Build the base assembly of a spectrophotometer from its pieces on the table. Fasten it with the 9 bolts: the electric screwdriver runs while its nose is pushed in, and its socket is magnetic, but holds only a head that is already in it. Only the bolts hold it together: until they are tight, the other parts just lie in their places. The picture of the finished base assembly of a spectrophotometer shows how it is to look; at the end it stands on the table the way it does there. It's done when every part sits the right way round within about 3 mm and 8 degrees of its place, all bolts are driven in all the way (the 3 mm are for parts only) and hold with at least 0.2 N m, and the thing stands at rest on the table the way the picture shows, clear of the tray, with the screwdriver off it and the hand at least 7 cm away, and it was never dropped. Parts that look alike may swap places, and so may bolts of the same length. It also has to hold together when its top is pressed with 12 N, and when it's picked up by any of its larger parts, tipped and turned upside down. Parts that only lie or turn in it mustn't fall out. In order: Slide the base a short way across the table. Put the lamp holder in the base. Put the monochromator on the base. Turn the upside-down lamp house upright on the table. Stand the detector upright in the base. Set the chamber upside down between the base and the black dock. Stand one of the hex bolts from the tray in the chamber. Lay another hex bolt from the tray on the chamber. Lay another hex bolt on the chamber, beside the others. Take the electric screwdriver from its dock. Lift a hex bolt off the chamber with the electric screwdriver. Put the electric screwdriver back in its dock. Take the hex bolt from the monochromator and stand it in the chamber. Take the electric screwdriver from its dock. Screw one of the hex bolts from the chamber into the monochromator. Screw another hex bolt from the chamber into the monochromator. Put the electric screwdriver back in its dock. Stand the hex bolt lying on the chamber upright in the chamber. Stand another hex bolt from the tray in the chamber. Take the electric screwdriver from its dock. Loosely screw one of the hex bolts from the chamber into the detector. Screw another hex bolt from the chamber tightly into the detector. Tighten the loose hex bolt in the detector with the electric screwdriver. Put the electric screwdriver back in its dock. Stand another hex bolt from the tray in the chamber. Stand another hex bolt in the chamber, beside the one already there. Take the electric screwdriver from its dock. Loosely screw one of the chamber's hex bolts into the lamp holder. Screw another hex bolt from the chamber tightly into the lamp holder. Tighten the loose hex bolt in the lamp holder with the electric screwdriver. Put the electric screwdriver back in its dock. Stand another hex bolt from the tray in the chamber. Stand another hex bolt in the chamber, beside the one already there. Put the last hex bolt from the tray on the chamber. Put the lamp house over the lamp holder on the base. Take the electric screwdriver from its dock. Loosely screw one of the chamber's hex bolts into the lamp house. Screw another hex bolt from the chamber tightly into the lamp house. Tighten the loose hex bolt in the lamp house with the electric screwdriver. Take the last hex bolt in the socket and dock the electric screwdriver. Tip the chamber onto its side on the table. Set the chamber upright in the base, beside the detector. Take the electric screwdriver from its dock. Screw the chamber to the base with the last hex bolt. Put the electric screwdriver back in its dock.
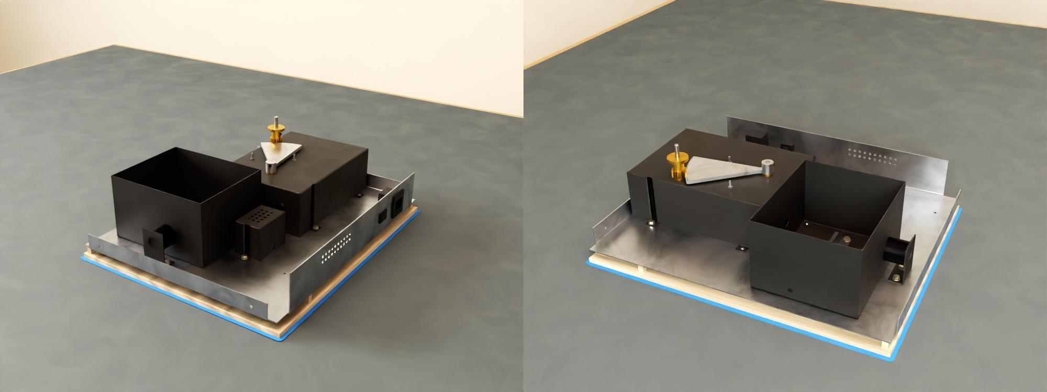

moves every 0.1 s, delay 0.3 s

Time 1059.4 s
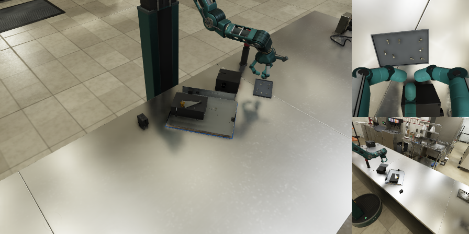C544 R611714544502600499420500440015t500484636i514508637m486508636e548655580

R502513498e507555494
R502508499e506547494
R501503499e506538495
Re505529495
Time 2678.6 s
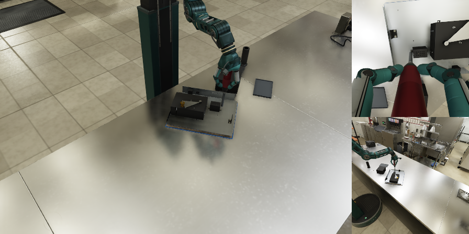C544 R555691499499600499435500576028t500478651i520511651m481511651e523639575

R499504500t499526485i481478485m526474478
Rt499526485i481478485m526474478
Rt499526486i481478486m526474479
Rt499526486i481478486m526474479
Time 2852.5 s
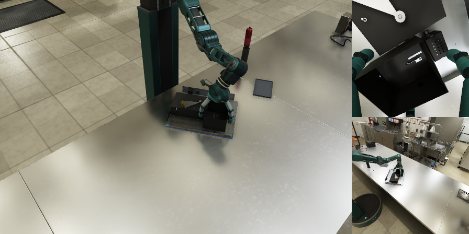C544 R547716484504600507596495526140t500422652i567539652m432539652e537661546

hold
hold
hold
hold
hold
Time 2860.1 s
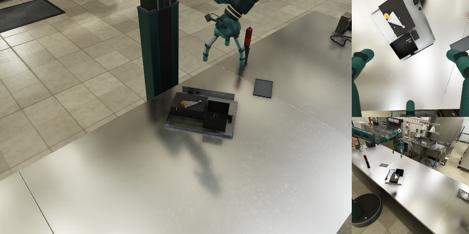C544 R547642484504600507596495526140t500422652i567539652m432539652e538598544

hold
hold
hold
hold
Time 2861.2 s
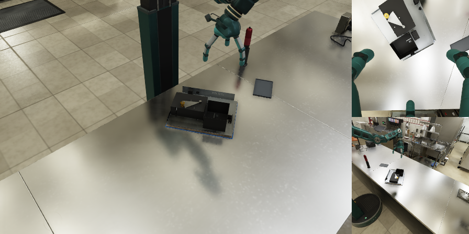C544 R547642484504600507596495526140t500422652i567539652m432539652e538598544

hold
hold
hold
hold
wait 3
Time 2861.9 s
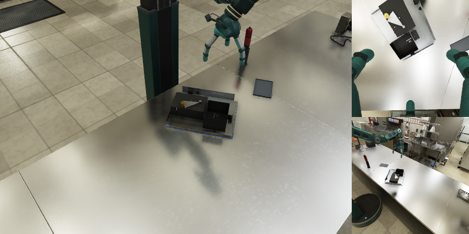C544 R547641484504600507596495526140t500422652i567539652m432539652e538598544

hold
hold
hold
hold
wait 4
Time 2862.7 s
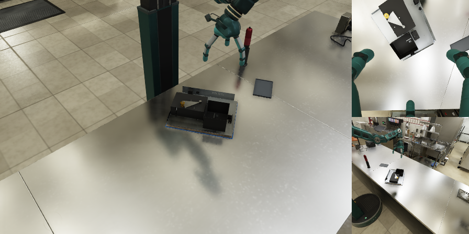C544 R547641484504600507596495526140t500422652i567539652m432539652e538598544

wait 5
R501500501500499500500t500503500i498499500m503498500
R504503506500494500500t500505501i494497502m506497502
R509506514500487501500t500511502i486492503m513492503
R515510525499480502500t500520503i474485503m525486503
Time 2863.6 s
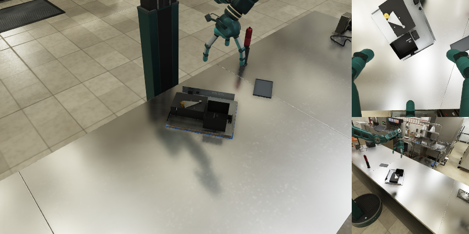C544 R547641484504600507596495526140t500422652i567539652m432539652e538598544

R520512534499475502500t500522502i472484501m527484502
R522513541500472502500t500525499i469482496m531482497
R521512545500472501500t500521496i477487493m524486493
R520511546500473500500t500494498i513508498m488507497
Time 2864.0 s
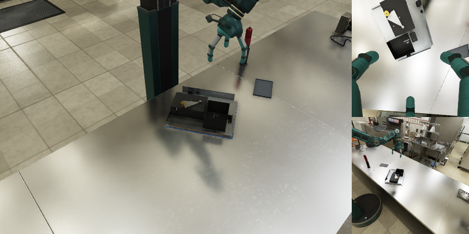C544 R552645491501600506588497547101t500438655i549528655m450529656e541612554

R519510546500474500500t500491499i518510501m483510500
R519509546501475500500i518510501m482510501
R520509546501476500500t500504499i501501499m499501499
R520509546501476499500t500506500
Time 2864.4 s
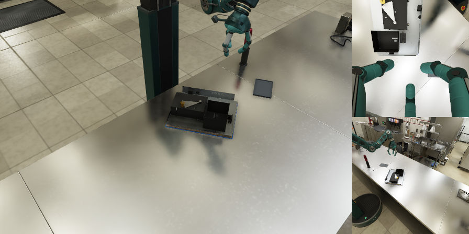C544 R561650510497600505561498579067t500452653i534520652m466520652e542628570

R520508546501476499500t500502500i498499500m502499500
R519507546501476499500t500505500i496498500m504498500
R518507546501476499500t500505500i496498500m504498500
R518508547501476499500
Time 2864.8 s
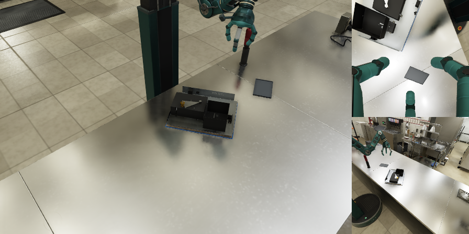C544 R570653530496600503529498596079t500452652i542524652m458524652e542637584

R518508547501476499500t500505500i496498500m504498500
R519508547501476499500t500505500i496498500m504498500
R519508547501476499500i496498500m504498500
R518508547501476499500
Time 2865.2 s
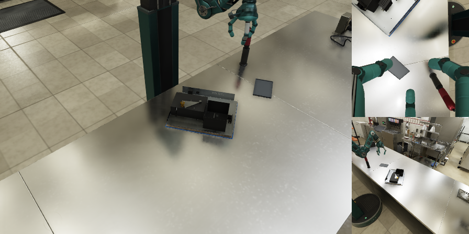C544 R579656550495600502493498600071t500457653i538522652m462522652e539643597

R517508547501476499500t500511498i487493497m513493497
R518507547501476499500t500518495i479488493m521488493
R518507547501476498500t500499500i501500500m499500500
R518507547501476498500i508505503
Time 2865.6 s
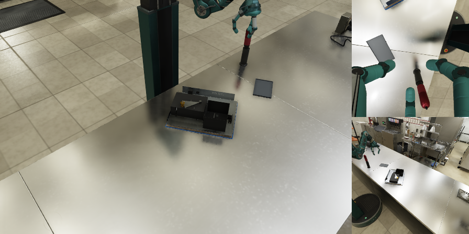C544 R587660570496600501458498590062t500461653i534520652m466520652e536646606

R518507547501476498500i512507504m488507504
R517507545501477498500
R515506541501479498500
R513504532501483499500
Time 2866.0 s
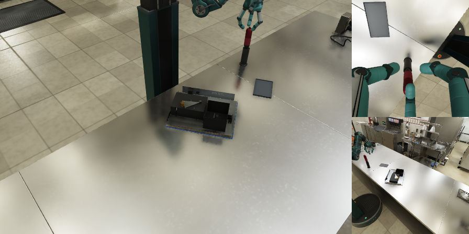C544 R596663590497600500428498569053t500464652i530517652m470517651e534647613

R509503522501488499500
R505502511501494499500
hold
R500500500
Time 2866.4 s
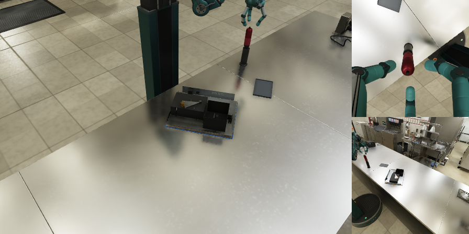C544 R602665606499600500411499546059t500462652i533519652m467519652e535647617

R500500500500500500500
R500500500
hold
hold
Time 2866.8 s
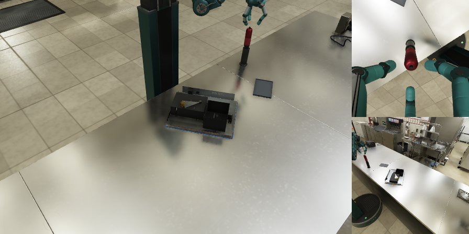C544 R603666608500600500410500543059t500462652i533519652m467519652e534647617

hold
hold
hold
hold
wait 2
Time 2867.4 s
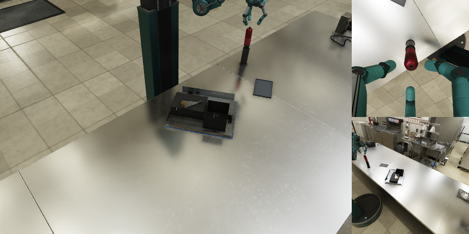C544 R603666608500600500410500543059t500462652i533519652m467519652e534647617

hold
hold
hold
hold
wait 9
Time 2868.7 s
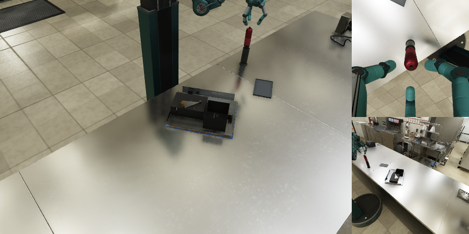C544 R603666608500600500410500543059t500462652i533519652m467519652e534647617

hold
hold
hold
hold
hold
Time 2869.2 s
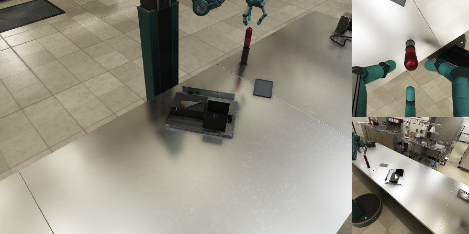C544 R603666608500600500410500543059t500462652i533519652m467519652e534647617

hold
hold
hold
hold
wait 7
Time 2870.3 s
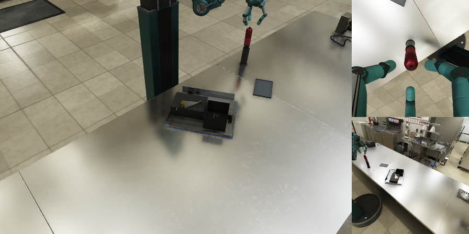C544 R603666608500600500410500543059t500462652i533519652m467519652e534647617

hold
hold
hold
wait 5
R500502500
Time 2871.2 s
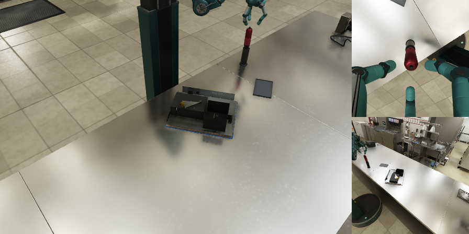C544 R603666608500600500410500543059t500462652i533519652m467519652e534647617

R499510501498500499500
R498520503496500498500
R498531503496500498500
R498538502497500498500
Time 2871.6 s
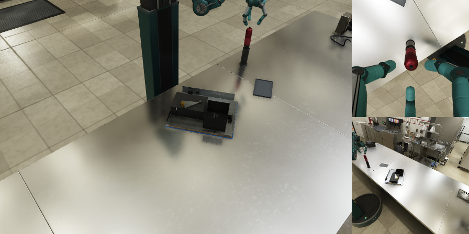C544 R603666608500600500410500543059t500462652i533519652m467519652e533648617

R500543500498500498500
R501542498
R501536498
R501527498
